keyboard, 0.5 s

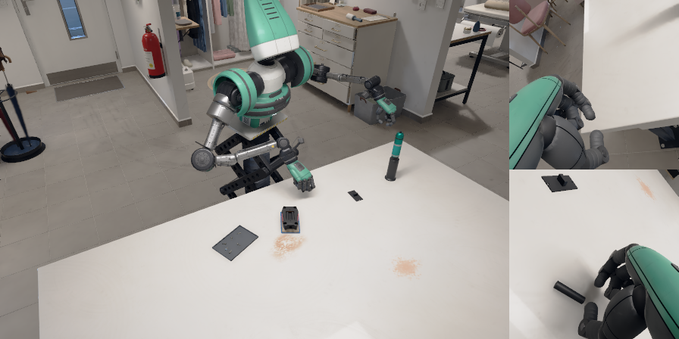R 170 958 1201, 0 100 -1, 71 -1 -70, 11, tips 18 29 107, 17 66 108, 6 43 74, -10 40 66, -21 39 59. L 617 878 1596, 0 100 0, -74 0 68, 6, tips 18 -32 107, 18 -62 108, 6 -44 74, -10 -40 66, -22 -39 59. Base. Camera 1738, -2 58 82, 100 4 0

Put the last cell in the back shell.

R> d4 f20 w5
